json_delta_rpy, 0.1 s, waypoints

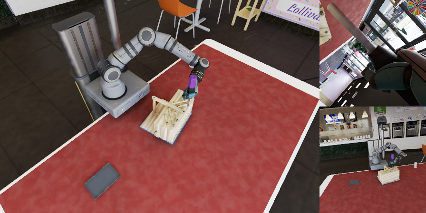R 451 118 278, -34 -93 -9, 94 -34 -6, 0, tips 31 55 85, 16 29 61, 5 28 61. Base. Camera 761 -390 946, -40 46 -79, 74 67 1

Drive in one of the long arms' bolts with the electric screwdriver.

{"arm": {"position": {"x": -3.8, "y": 87.9, "z": 0.0}, "rotation": {"roll": 0.5, "pitch": 0.1, "yaw": 0.0}, "thumb": {"thumb_x": -2.0, "thumb_y": 6.8, "thumb_z": -4.3}, "index": {"index_x": 1.0, "index_y": 8.0, "index_z": -19.0}, "middle": {"middle_x": 0.5, "middle_y": 9.9, "middle_z": -14.1}}, "base": {"forward": 0.6, "left": -0.6, "turn_left": 0.0}}
